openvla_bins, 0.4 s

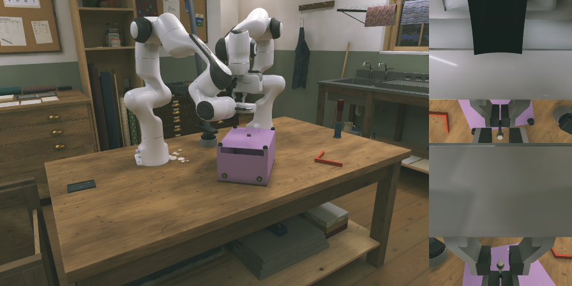R 103 -162 1336, 49 -17 86, 87 13 -47, 2. L 107 -189 1336, 3 95 32, -87 -13 47, 17. Camera 592, -3 -95 -32

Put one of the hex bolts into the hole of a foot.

128 128 128 128 128 128 9 128 129 128 128 128 128 0
